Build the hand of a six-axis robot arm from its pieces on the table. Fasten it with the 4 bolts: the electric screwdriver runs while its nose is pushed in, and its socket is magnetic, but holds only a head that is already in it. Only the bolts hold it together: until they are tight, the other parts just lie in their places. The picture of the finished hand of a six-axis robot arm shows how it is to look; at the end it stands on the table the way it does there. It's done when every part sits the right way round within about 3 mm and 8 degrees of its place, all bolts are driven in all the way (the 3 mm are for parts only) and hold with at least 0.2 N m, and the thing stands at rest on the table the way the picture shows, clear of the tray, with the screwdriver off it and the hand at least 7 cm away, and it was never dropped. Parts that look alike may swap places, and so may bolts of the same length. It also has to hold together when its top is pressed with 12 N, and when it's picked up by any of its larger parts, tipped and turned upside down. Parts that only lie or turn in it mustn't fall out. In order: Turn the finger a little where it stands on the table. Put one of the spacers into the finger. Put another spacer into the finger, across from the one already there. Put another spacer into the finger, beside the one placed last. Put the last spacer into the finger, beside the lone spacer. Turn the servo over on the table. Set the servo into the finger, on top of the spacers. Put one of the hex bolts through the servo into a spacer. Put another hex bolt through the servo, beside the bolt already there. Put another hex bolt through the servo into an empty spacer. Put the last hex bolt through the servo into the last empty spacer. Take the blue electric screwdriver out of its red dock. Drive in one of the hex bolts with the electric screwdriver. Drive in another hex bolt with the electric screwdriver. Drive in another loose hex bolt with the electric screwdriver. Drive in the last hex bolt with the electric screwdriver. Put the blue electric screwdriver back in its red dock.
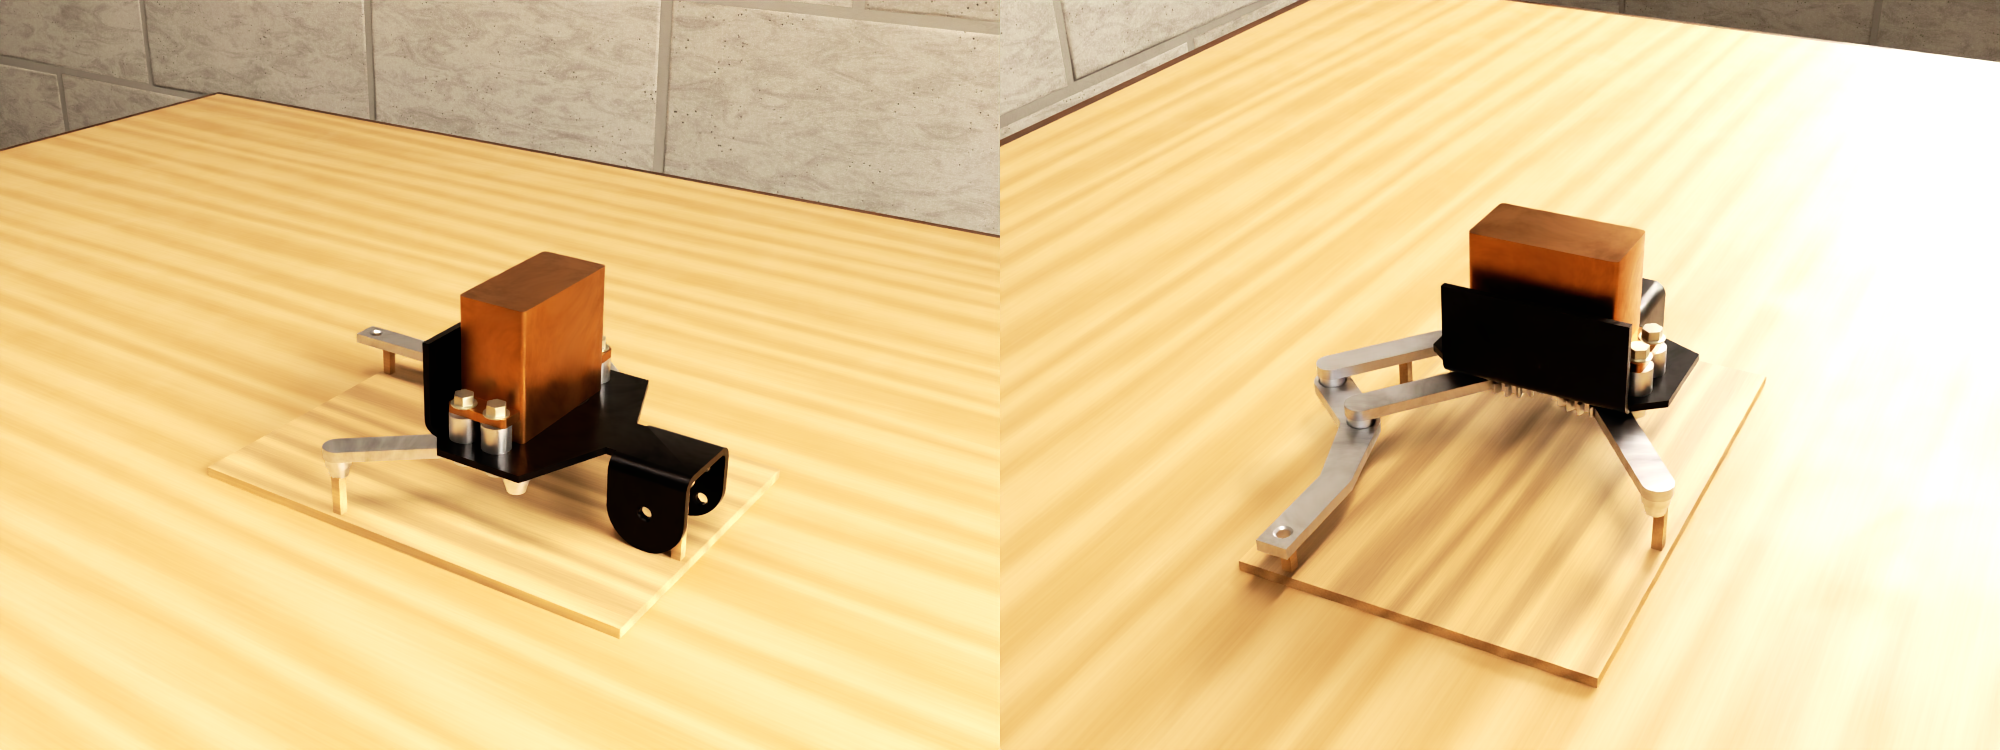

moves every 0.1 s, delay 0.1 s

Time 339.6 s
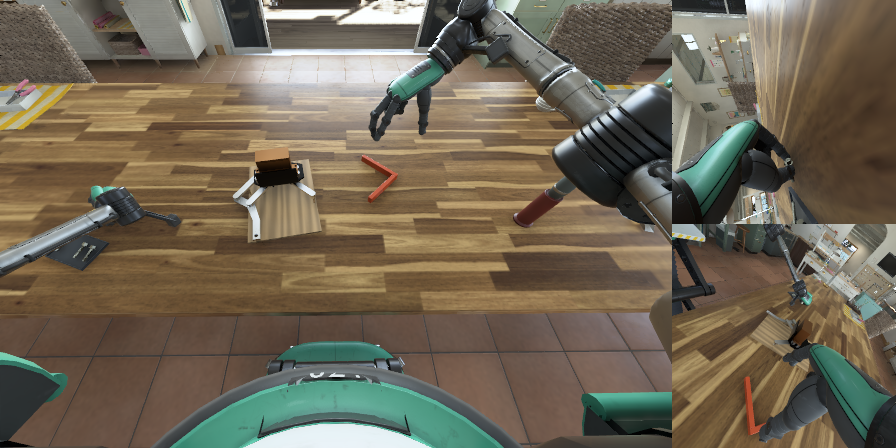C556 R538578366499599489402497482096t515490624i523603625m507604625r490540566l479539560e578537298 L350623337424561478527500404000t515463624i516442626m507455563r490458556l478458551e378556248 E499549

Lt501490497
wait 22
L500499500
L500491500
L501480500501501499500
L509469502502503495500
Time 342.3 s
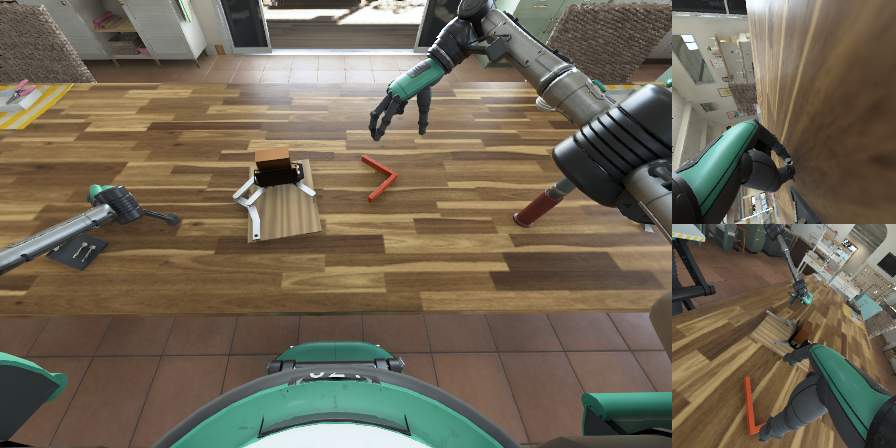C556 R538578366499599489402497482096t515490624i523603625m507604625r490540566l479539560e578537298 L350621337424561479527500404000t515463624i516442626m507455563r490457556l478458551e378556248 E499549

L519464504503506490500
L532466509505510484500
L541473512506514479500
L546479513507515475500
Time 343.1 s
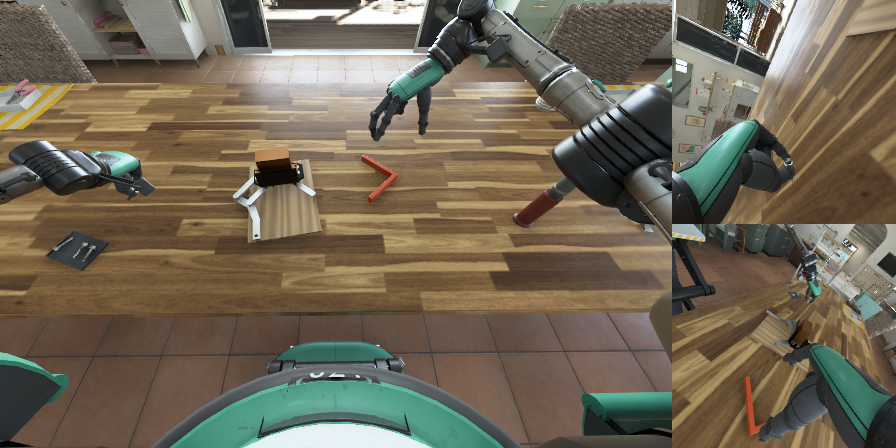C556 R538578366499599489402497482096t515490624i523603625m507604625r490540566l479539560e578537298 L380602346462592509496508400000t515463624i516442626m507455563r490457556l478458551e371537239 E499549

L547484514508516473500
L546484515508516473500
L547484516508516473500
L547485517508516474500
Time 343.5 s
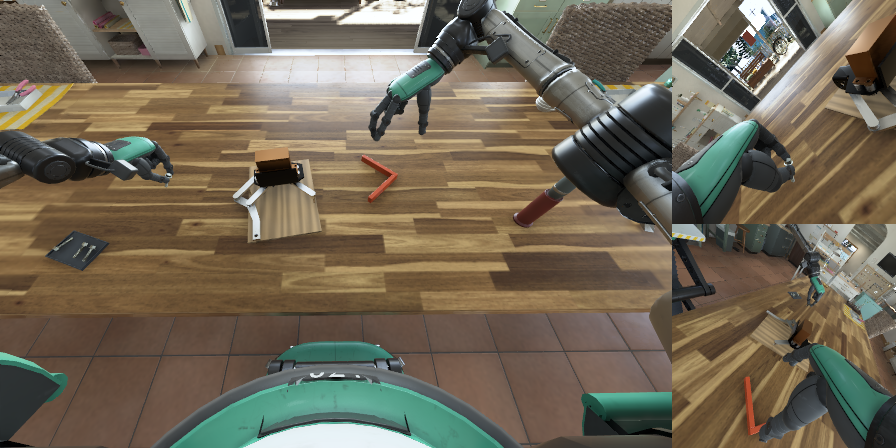C556 R538578366499599489402497482096t515490624i523603625m507604625r490540566l479539560e578537298 L401596352501598522479522405000t515463624i516442626m507455563r490457556l478458551e371535239 E499549

L546486517508516474500
L546487518508516474500
L547488517508515474500
L546492516507514476500
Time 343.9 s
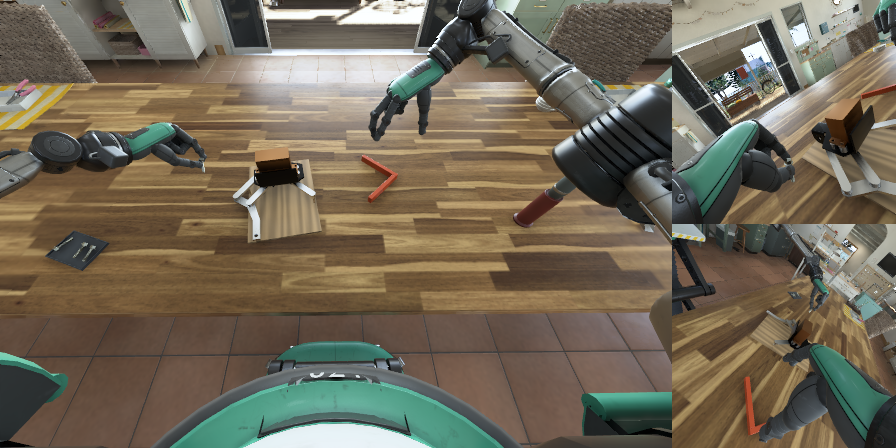C556 R538578366499599489402497482096t515490624i523603625m507604625r490540566l479539560e578537298 L421590358540588527469540414000t515463624i516442626m507455563r490457556l478458551e373545244 E499549

L542497514506512479500e523545520
L535507510505509485500
L527515507503504492500
L519519504501501497500
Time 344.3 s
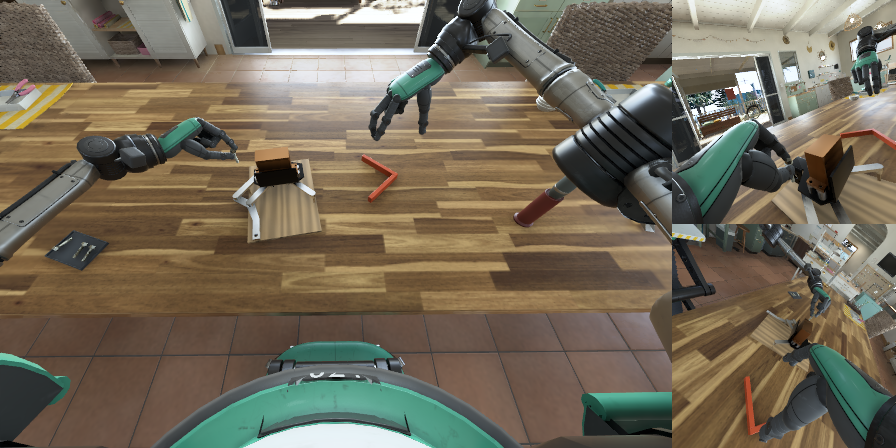C556 R538578365499599489402497482096t515490624i523603625m507604625r490540566l479539560e578537298 L438590363564573524469554422000t515463624i516442626m507455563r490457556l478458551e382562251 E499549

L514516502
L507510501
hold
hold
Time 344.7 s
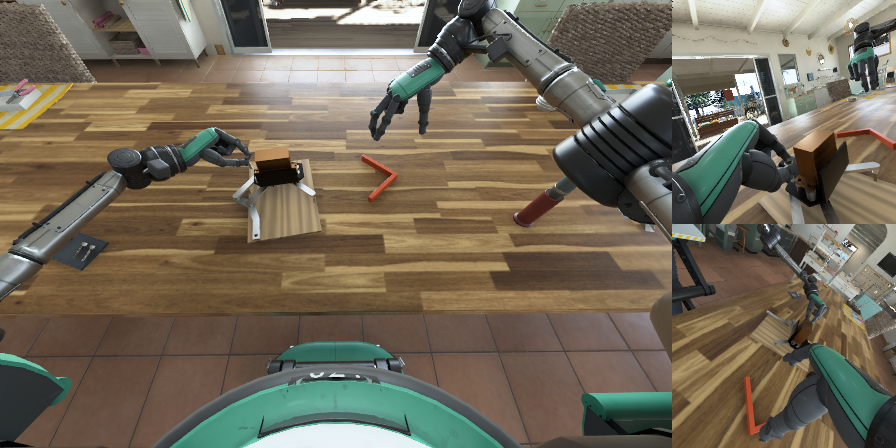C556 R538578365499599489402497482096t515490624i523603625m507604625r490540566l479539560e578537298 L443595364565572524469555422000t515463624i516442626m507455563r490457556l478458551e386568253 E499549

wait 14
Lt502490497
hold
Li501511496
hold
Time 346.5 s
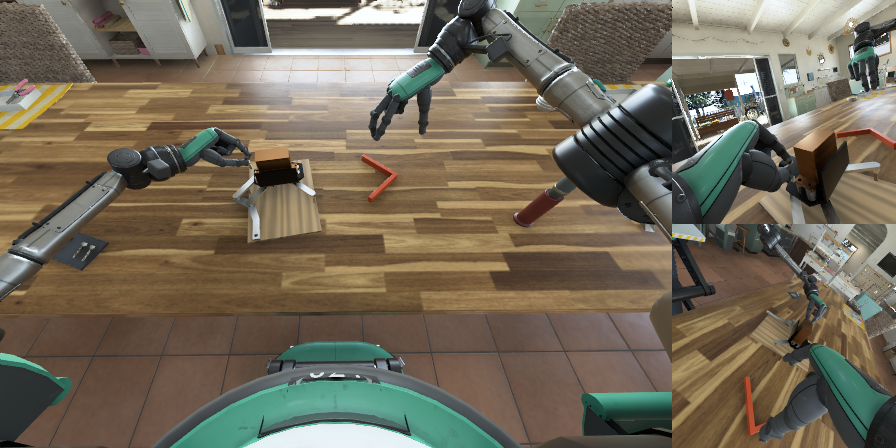C556 R538578365499599489402497482096t515490624i523603625m507604625r490540566l479539560e578537298 L443595364565572524469555422000t516463624i516442626m507455563r490457556l478458551e386568253 E499549

hold
hold
Lt501490497
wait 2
Lt500490497
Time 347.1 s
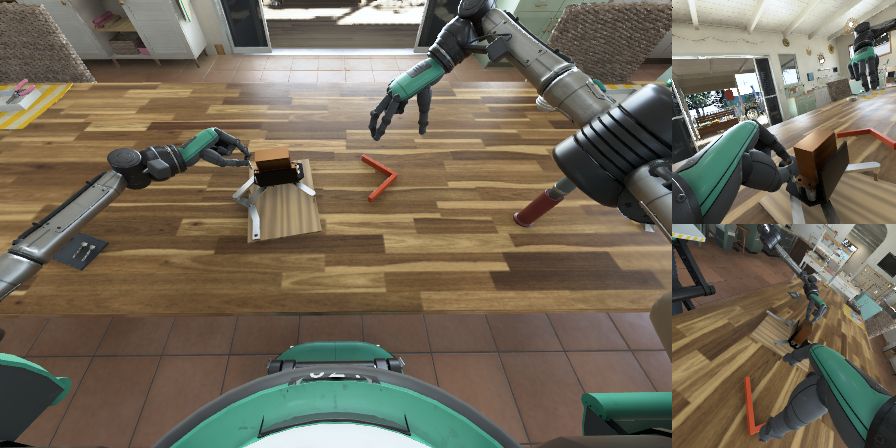C556 R538578365499599489402497482096t515490624i523603625m507604625r490540566l479539560e578537298 L443595364565572524469555422000t516463624i516442626m507455563r490457556l478458551e386568253 E499549

hold
Li502510497
hold
hold
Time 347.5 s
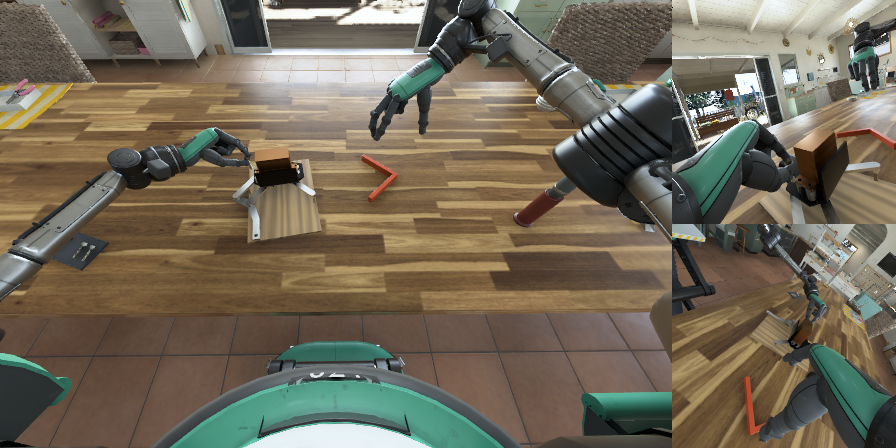C556 R538578365499599489402497482096t515490624i523603625m507604625r490540566l479539560e578537298 L443595364565572524469555422000t515463624i516442626m507455563r490457556l478458551e386568253 E499549

hold
hold
hold
hold
Lt501490497
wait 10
Lt502490497
hold
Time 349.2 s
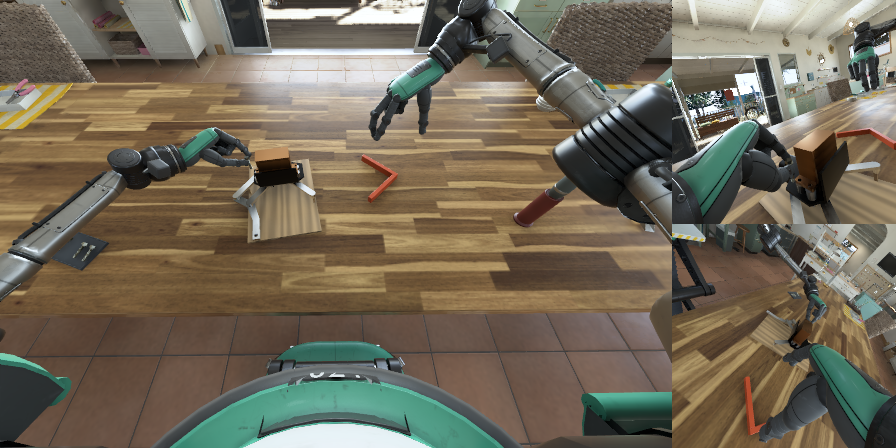C556 R538578365499599489402497482096t515490624i523603625m507604625r490540566l479539560e578537298 L443595364565572524469555422000t515463624i516442626m507455563r490457556l478458551e386568253 E499549

hold
hold
L501500499500499500500
L504500499501494499500
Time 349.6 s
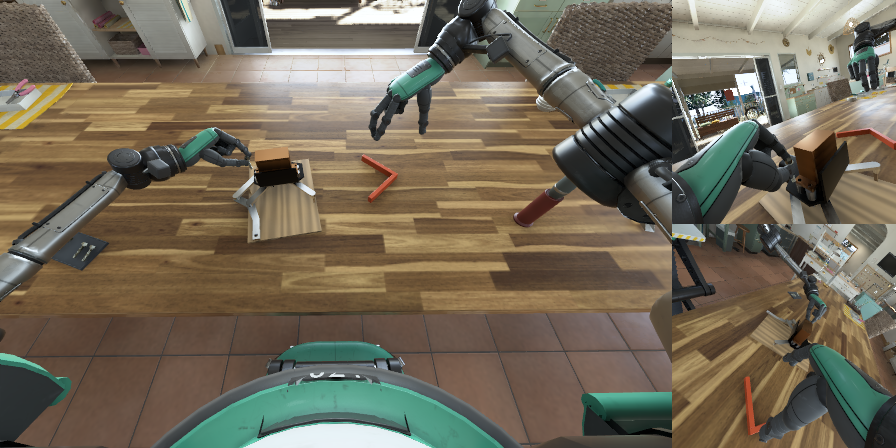C556 R538578365499599489402497482096t515490624i523603625m507604625r490540566l479539560e578537298 L443595364565572524469555422000t516463624i516442626m507455563r490457556l478458551e386568253 E499549

L506501499501490499500
L508501498501487499500
L508501498501487499500
L505502498501491499500t501491497
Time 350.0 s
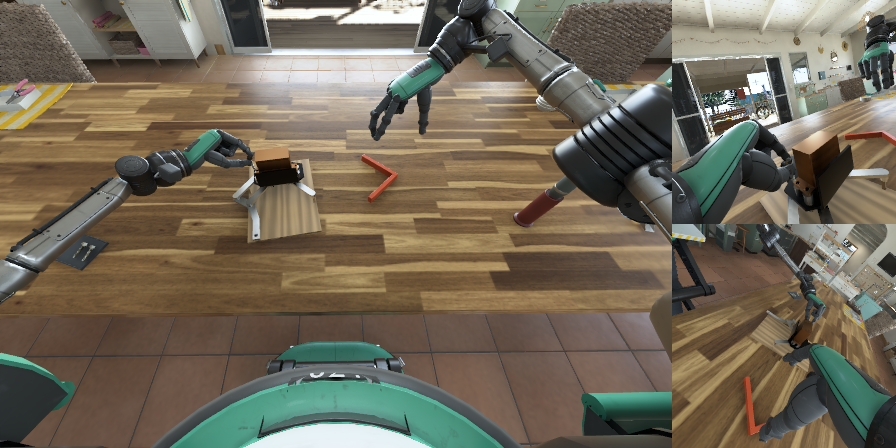C556 R538578365499599489402497482096t515490624i523603625m507604625r490540566l479539560e578537298 L445596364563571533479556420000t516463624i516442626m507455563r490457556l478458551e384567250 E499549

L502503499501496500500
hold
hold
hold
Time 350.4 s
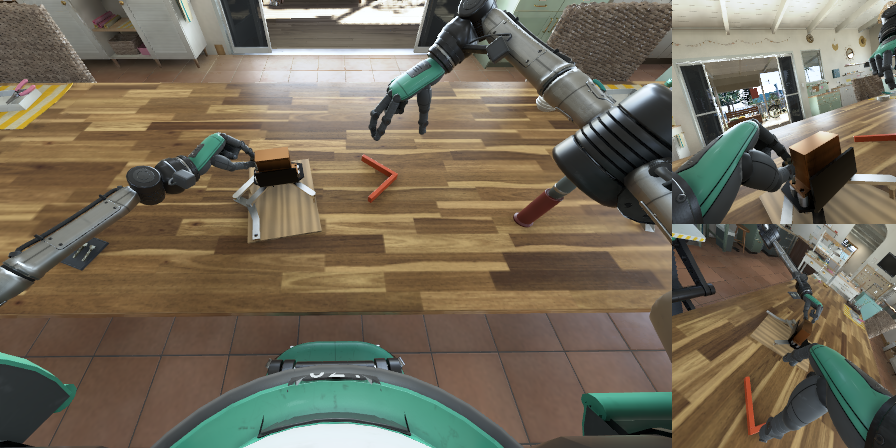C556 R538578365499599489402497482096t515490624i523603625m507604625r490540566l479539560e578537298 L446597364560570539486557419000t516463624i516442626m507455563r490457556l478458551e383566249 E499549

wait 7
Lt500490497
hold
hold
Li501511496
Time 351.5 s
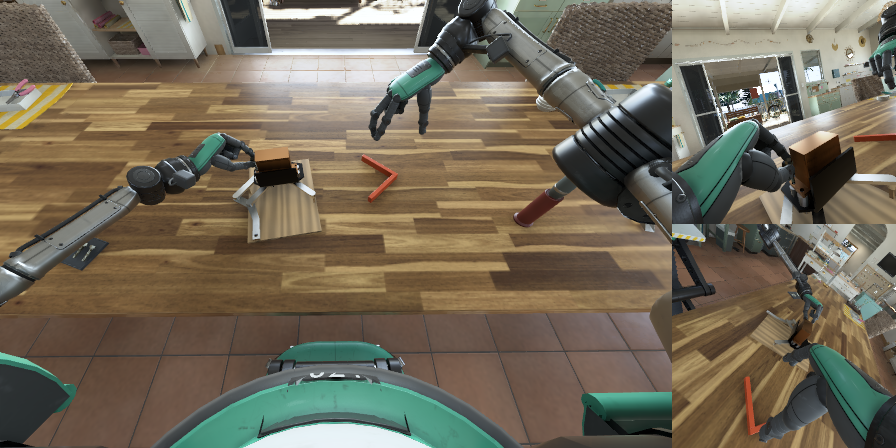C556 R538578365499599489402497482096t515490624i523603625m507604625r490540566l479539560e578537298 L446597364560570539486557419000t516463624i516442626m507455563r490457556l478458551e383566249 E499549

hold
Lt501491497
hold
hold
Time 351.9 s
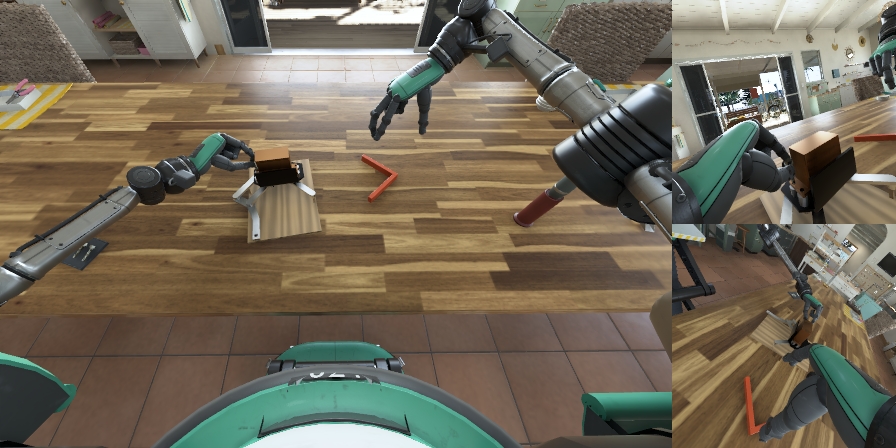C556 R538578365499599489402497482096t515490624i523603625m507604625r490540566l479539560e578537298 L446597364560570539486557419000t515463624i516442625m507455563r490457556l478458551e383566249 E499549

Li502510497
hold
hold
Lt501490497
hold
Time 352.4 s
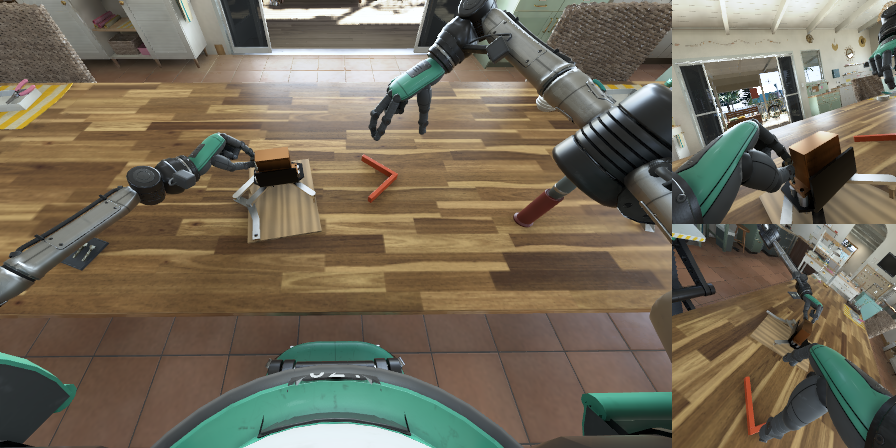C556 R538578365499599489402497482096t515490624i523603625m507604625r490540566l479539560e578537298 L446597364560570539486557419000t515463624i516442626m507455563r490457556l478458551e383566249 E499549

hold
hold
Lt502490497
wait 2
Lt501490497
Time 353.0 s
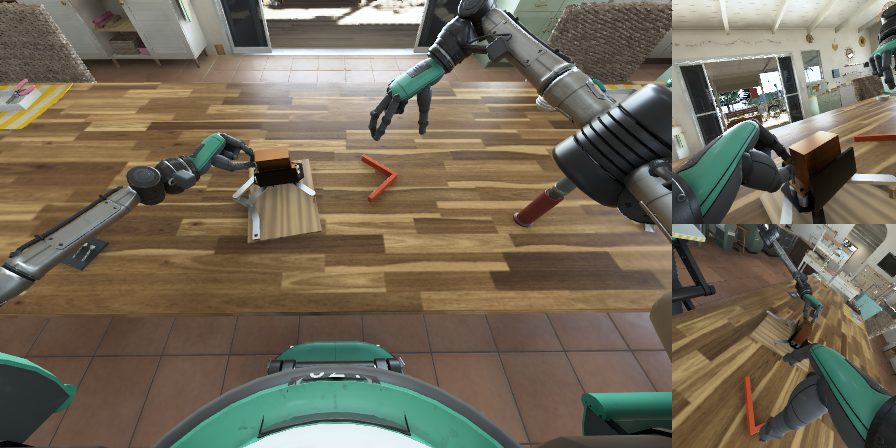C556 R538578365499599489402497482096t515490624i523603625m507604625r490540566l479539560e578537298 L446597364560570539486557419000t516463624i516442626m507455563r490457556l478458551e383566249 E499549

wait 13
L500500500
L500501500
hold
L500501500
hold
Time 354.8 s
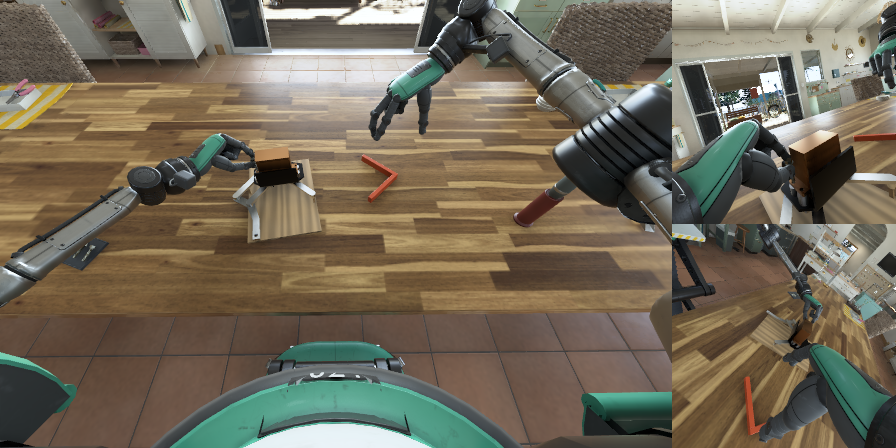C556 R538578365499599489402497482096t515490624i523603625m507604625r490540566l479539560e578537298 L446597364560570539486557419000t516463624i516442626m507455563r490457556l478458551e383566249 E499549

L500501500
L500501499
L500501499
hold
